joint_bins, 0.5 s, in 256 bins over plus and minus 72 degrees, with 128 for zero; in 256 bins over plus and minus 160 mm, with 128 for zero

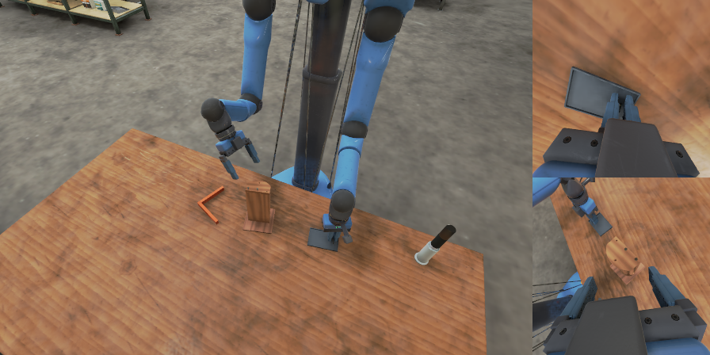R joints -4 14 112 35 -108 -53, 516 -65 1016, 17 56 -81, 96 -29 -1, 94. L joints 9 12 77 0 -89 -164, 503 290 776, 2 3 -100, -43 90 2, 13. Torso joints 723. Base. Camera 1073 289 1724, -59 -29 -76, -43 90 -1

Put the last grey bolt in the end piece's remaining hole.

128 128 128 128 128 128 255 128 128 128 128 128 128 0 128 128 128 128
